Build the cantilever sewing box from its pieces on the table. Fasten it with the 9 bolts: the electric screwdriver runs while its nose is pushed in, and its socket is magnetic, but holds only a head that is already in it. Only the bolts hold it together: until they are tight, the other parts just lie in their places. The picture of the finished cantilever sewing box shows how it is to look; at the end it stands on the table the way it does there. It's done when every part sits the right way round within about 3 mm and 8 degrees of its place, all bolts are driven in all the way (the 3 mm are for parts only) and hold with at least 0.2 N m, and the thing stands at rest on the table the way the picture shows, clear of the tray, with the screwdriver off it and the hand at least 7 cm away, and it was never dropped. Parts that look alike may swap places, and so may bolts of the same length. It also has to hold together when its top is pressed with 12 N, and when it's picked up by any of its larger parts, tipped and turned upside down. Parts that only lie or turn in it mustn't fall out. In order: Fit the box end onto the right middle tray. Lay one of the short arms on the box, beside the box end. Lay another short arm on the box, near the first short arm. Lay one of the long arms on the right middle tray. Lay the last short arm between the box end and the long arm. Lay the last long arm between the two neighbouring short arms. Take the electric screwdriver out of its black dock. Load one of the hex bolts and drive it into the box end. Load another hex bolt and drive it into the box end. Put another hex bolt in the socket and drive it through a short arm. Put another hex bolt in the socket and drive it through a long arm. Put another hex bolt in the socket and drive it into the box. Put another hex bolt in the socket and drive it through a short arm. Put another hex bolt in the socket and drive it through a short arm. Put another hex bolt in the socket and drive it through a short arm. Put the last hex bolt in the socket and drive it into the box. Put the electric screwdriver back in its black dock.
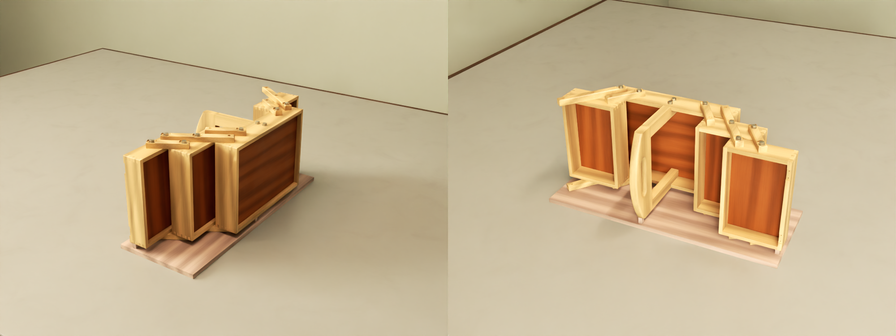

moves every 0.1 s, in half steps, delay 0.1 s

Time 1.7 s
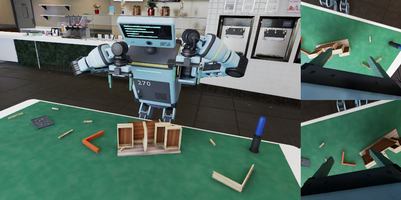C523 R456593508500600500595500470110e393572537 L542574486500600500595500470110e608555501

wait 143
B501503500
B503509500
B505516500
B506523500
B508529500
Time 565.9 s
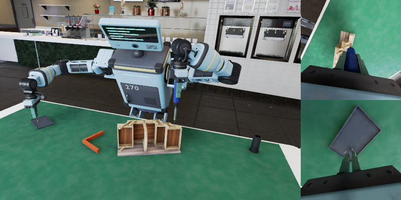C523 R318651524500600500511500401008e340587597 L528583460500600500513500401028e593561484

hold
hold
hold
hold
hold
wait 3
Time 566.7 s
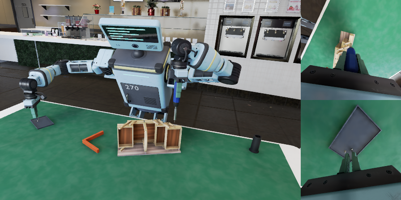C523 R318651524500600500511500401008e340587597 L528583460500600500513500401028e593561484

hold
hold
hold
hold
hold
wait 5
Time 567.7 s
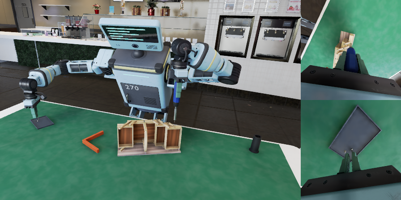C523 R318651524500600500511500401008e340587597 L528583460500600500513500401028e593561484

L500500500
R497510498500510500500 L499506502
R495524494500522500500 L499514502
R496530495500520500500 L500518500
R497526498500512500500 L500518500
R498518499 L500514500
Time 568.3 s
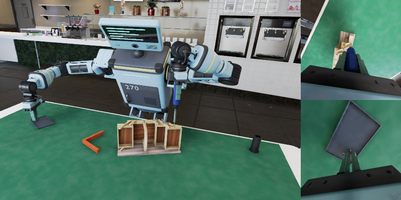C523 R317657523501600501499501400008e340589596 L528587460500600500513500401028e594562484

R500510500 L500508500
R500506500 L500504500
R500504500 L500504500
L500504500
R500504500 L500502500
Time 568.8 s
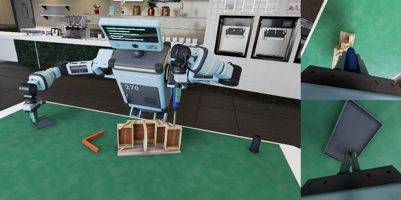C523 R317658523500600500498500400008e340590595 L528589460500600500513500401028e595563484

L500502500
hold
hold
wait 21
R500504500500500500492 L498500499
L498504499
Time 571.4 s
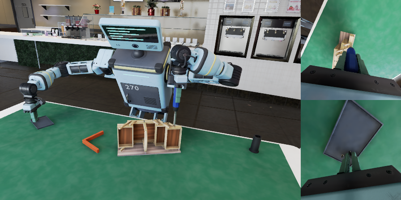C523 R317658523500600500498500400008e340590596 L528590460500600500513500401028e595563484

R499502502 L498508499
L499508502
L499508502
L500510500
R500500500 L498512499
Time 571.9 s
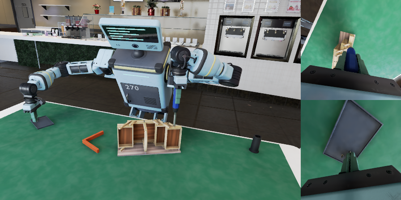C523 R317658523500600500498500400002e340590596 L528591460500600500513500401028e595564484

R500488500 L498512499e505498503
R507474497
R527460489501498496500 L500510500
R554458482503498492500
R579460474502498490500
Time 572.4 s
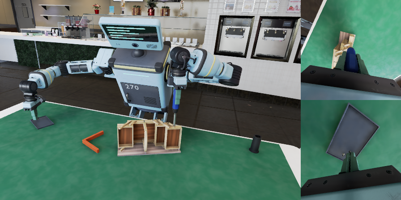C523 R323651521503600501499501400002e340588595 L528592460501600500513500401028e595564485

R594464470502496487500
R598468468503496485500
R599468466503496485500
R600468465502496487500
R602468466502496487500
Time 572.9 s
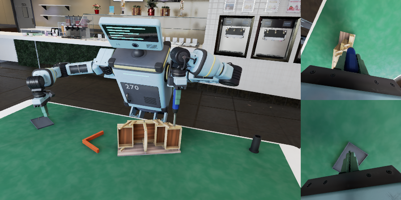C523 R346642514514599503502503400002e340593588 L528592460501600500513500401028e595564485

R602468466503496485500
R599466466503496485500e504518445 L498510499
R598466468503496485500
R598466468502496487500
R599468466502496487500 L500510500
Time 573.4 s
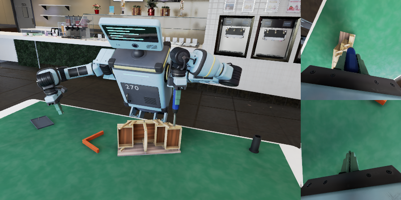C523 R373633505526596506507505400002e341599573 L528592460501600500513500401028e595564484

R598468468500496486500
R596468467500496486500e520508433
R593468467502496487500e517492434
R593468467502496487500
R594468470500496486500
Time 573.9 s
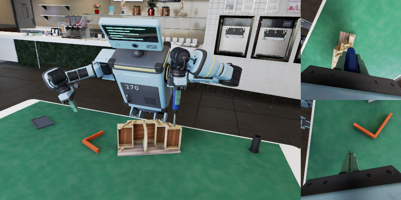C523 R402623495538592509511505401002e347600554 L528592460501600500513500401028e595564484

R594468470500496486500
R593468467502498487500
R593468467502498487500 L500510500
R593468467500496486500
R594468466500496486500
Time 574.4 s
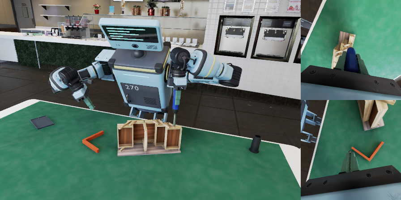C523 R425615488548587511515505401002e358601535 L528593460501600500513500401028e595564484

R593474467500498486500
R596484467499498487500 L501510498
R596498467499498487500
R598506468500498486500e557508457
R597510470500496486500
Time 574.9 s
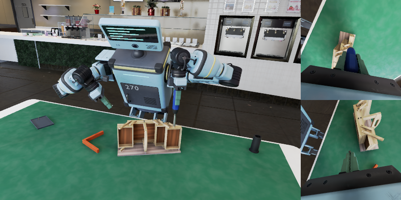C523 R454611479559580514518503402002e374603521 L528593460500600500513500401028e596564485

R598510468500496486500 L500510500
R596512467500498486500
R593512467499498487500e571524471
R582516474498498489500
R562522485499500492500
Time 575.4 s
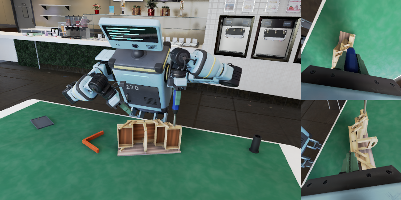C523 R479614471567572516522501402002e392607512 L528593460500600500513500401028e596565485

R539528493
R526534498500500497500
R517534500
R510528500 L500510500
R506520502
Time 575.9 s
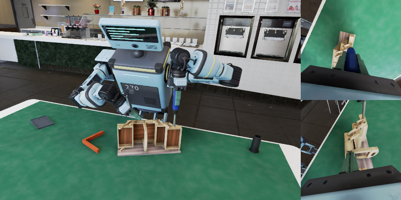C523 R486622470569571516522500402002e397612512 L528593460500600500513500401028e596565485

R503512500
R501506498
hold
hold
hold
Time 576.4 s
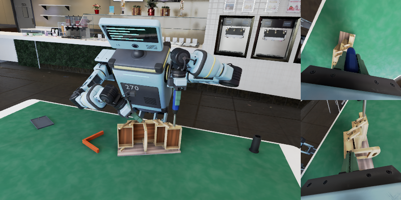C523 R487623471569571516522500402002e397613512 L528593460500600500513499401028e596565485

hold
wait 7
Re483476496
Re471454492
Re470446491
Re474446492
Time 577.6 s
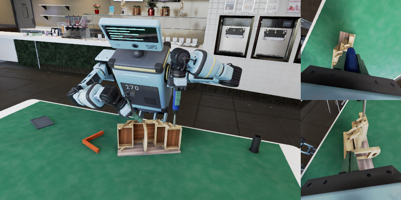C523 R487623471569570515522500402002e392605511 L528593460500600499513499401028e596565485

Re477446494
Re482444495
Re485442494
Re491458496
hold
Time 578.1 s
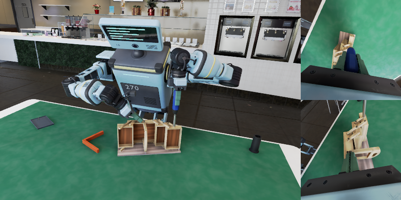C523 R487623471569570515522500402002e388592509 L528593460500600499513499401028e596565485

hold
hold
hold
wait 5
L498504499
L500498500
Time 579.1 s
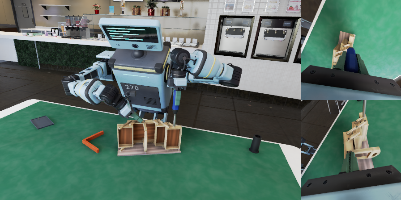C523 R487623471569570515522500402002e388591509 L528593460501600500513500401028e596565485

L500490500
L500484500
L500472500
L496464502
R494496498 L479464510500488500500e481472492
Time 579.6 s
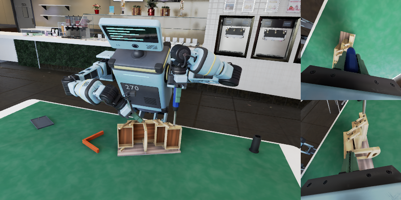C523 R487623471569570516522500402002e388591509 L527587460500600500513500401028e594563484

R485482497 L456466521500470500500
R474466502501500496500 L432476531500454500500
R465462512502500490500 L417490539500444500500
R455478527506500477500 L409496544500438500500e435460474
R446504543508500464500 L408498545500436500500
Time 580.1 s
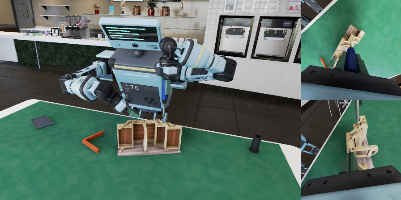C523 R479617473575564517522500402002e380592514 L509583469501600500554499416028e581553478

R442524555510500458500 L407498542502436501500
R442530559511498456500 L407498542502436501500e423456488
R443530558509498455500 L410498542500436500500
R441530557509500455500e456578591 L410498545499436502500
R451522546508500464500 L411498543499438502500
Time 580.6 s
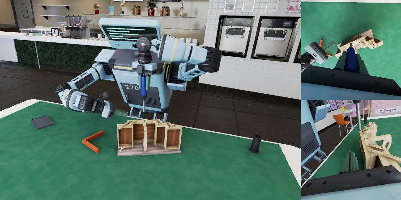C523 R464624488594528521522500402002e364615536 L484583480501600500592499460028e560541475

R468516532507500476500 L413498542500438500500
R486508517504498488500 L415498538502440501500
R495504507 L416498537500442503500e415484507
L429498531499452502500
R500500500500500500500 L450500523500466500500
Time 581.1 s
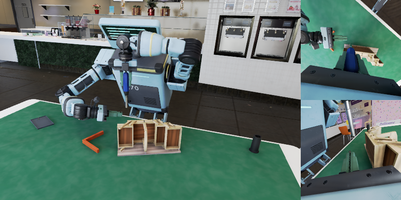C523 R459626492596516522522500403002e362620543 L461583491501600500599499515028e537535477

R500500500 L474498513500480500500
hold
L500498500
hold
hold
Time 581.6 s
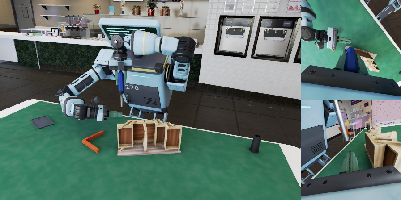C523 R459626492596516522522500402002e362620544 L459582492501600500598499521028e534534478

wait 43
L499508502
L499522502
L500528500
L500528500
L500520500
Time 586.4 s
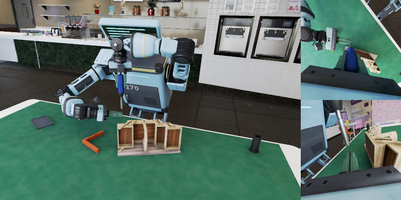C523 R459626492596516522522500402002e362620544 L458587492501600500598499521028e533536476

L500514500
L500510500499504502500
L498508499500512500500
L498504499500524500500
L497502500500536500500
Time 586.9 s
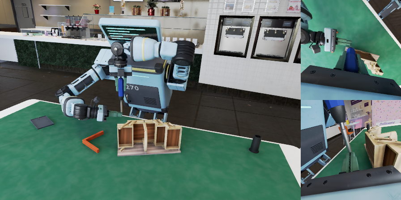C523 R459626492596517522522500402002e362620544 L458591492501600500599500515028e533538475

L500502503500550500500e497512493
L502502504500562500500
L503502502500572500500
L504502498501576498500
L502502497501580498500e498524489
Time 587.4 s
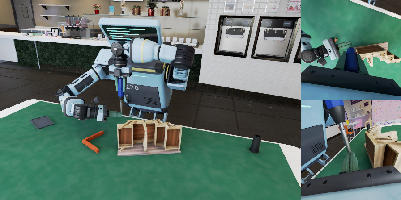C523 R459626492596517522522500402002e362620544 L458591493500600499592500460028e532544472

L500502497500582500500
L498502499500582500500
L500502500500584500500e494522491
L500502500500578500500
L500502500499568502500
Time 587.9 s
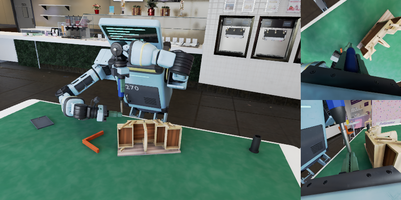C523 R459626492596517522522500402002e362620544 L459591492501600500538500408028e531549470

R500498500501500498500 L500502500500544500500
L500500500500518500500
hold
hold
hold
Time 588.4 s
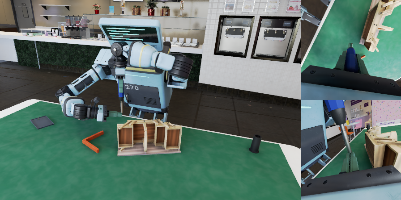C523 R459626492596516522522500402001e362620544 L459592492501600500513500401028e530552469

hold
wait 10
R500500500500500500514
R500500500500500500508
hold
hold
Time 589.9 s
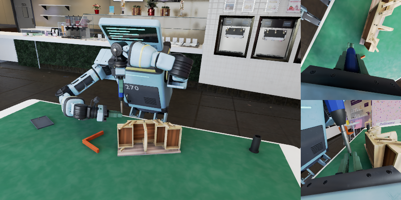C523 R459626492596516522522500402008e362620544 L459592492501600500513500401028e530552469

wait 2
R497500500 L500496500
R481498499 L499486502
R459498496500500503500 L500474500
R432502504502502511500 L505460496
R410508513504504522503 L514454488
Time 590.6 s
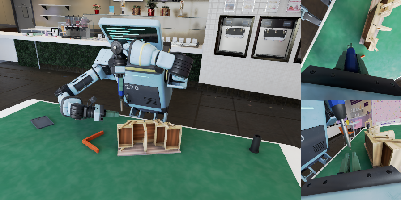C523 R448626493595521521521503402009e358618547 L459586492501600500513500401028e530550470

R402514522507504529503 L529464469e535486502
R401518526507504532496e455448547 L545480449e556488500
R402520529506504533500 L556492437
R402520529506504533500 L558498434e569500499
R401522531509506533500 L556504437
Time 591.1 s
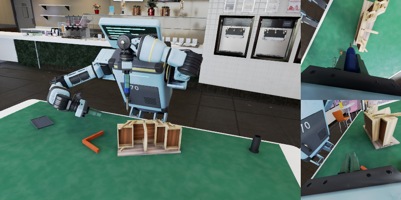C523 R421631500586548519514514402005e346605560 L472582477500600500513500401028e545548470

R401518531506508533500 L549502447
R401518531506508533500 L535504464
R402518529506508533500 L518504481
R400518528504508532500e485462546
R397520528504510532504 L500500500
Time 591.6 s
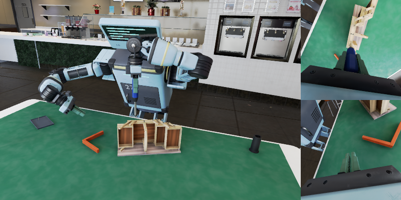C523 R396636507571569515501520402005e340595574 L479583470501600500513500401028e553551469

R397518528503510534504
R399518530503510534497
R399516530502512533500
R399518530500512532495
R397518528500512532500
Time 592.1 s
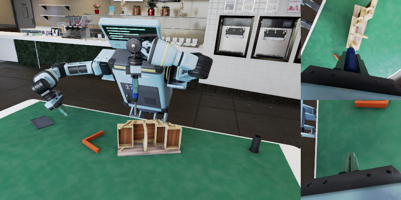C523 R368641515549587510484520403000e339588587 L479583470501600500513500401028e552551469

R397516528500514532500
R397514528500514532500
R396512527500514532500
R396514527497514532500
R398516527495514531500
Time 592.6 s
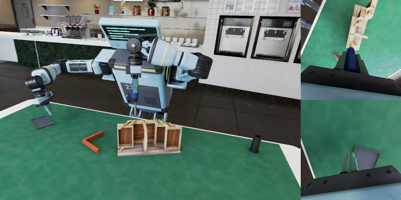C523 R340645522522597505467512406000e339584596 L479583470501600500513500401028e552551469

R400516528495514531500
R406520527497512529500
R430532520497510522500
R460540511498506513500
R484538506
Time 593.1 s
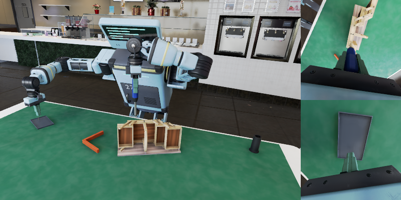C523 R319652528501600500456501410000e340582601 L479583470501600500513500401028e552551469

R496530502
R502520501
R503520500
R507522497
R511522495
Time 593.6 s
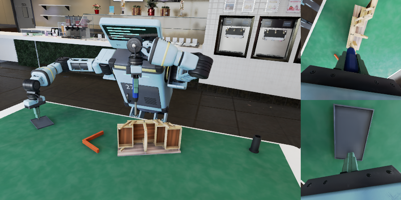C523 R319654528500600500456500410000e340583601 L479583470500600500513500401028e552551469

R513522495501500498500
R513518495501500498514
R507510500501500498506
R498500503501500498507
R489488509
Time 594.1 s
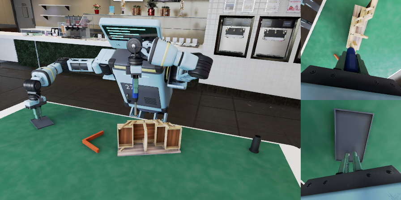C523 R320654528500600500456500410005e340583601 L479584470501600500513500401028e552551469

R485478507
R489482505
hold
R500500500
hold
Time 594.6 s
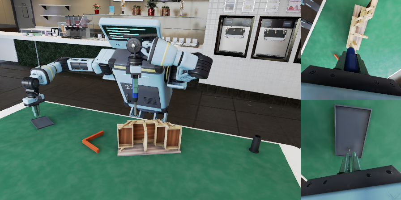C523 R318651529500600500456500410007e340582602 L479583470501600500513500401028e552551469

hold
hold
hold
hold
hold
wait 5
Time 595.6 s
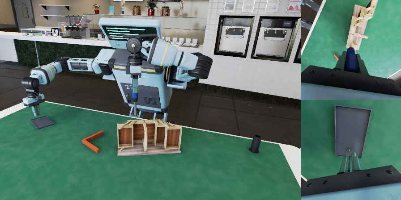C523 R318651529500600500456500410007e340582602 L479583470501600500513500401028e552551469

hold
hold
hold
hold
hold
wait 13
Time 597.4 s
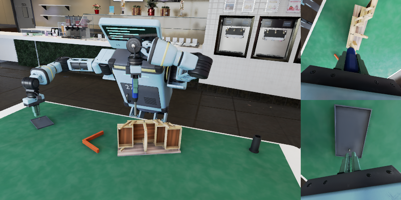C523 R318651529500600500456500410007e340582602 L479583470501600500513500401028e552551469

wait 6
R500506503500512500500 L500502500
R500516507500536500500 L502512501
R499524509500546500500 L500518503
R500526507500534500500 L499520502e506504499
R500524503500518500500 L499516502
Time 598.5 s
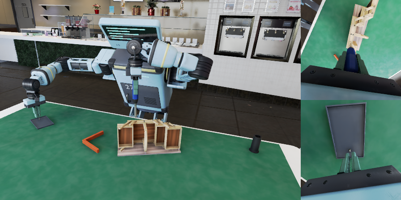C523 R318656530500600500434500425007e340582602 L479587470501600500513500401028e553552469

R500516500 L500508500
R500508500 L500504500
R500504500 L500502500
R500504500 L500502500
L500502500
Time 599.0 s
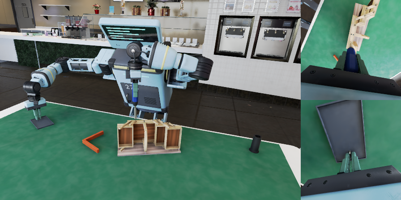C523 R318658530500600500432500427007e340583602 L479589470501600500513500401028e553553469

L500502500
hold
L500500500
hold
hold
hold
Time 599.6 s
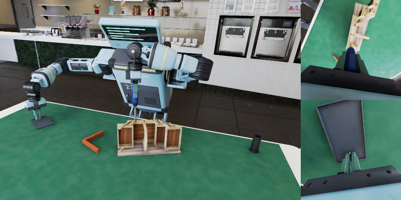C523 R318658530500600500432500427007e340583602 L479590470501600500513500401028e553553468

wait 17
R499502502500500500493
L499502502
L499508502
L500510500
L500510500
L500510500
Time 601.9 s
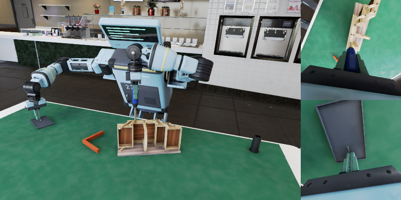C523 R318658530500600500432500427000e340583602 L479591471501600500513500401028e554554468

R500500500 L500512500
R501490498 L500512500
R505476496501500498500
R520460485500496493500 L500510500
R539452469501492488500
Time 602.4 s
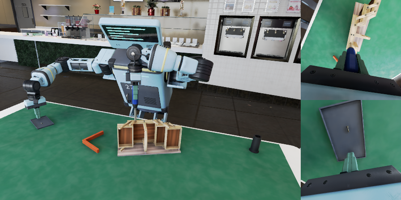C523 R320654529502600500433502426000e340582602 L479592471501600500513500401028e554554468

R560452452503486482500
R576456441503484478500e492514448 L501510498
R581458437504482476500
R580458434503482475500 L500510500
R581460437501482474500
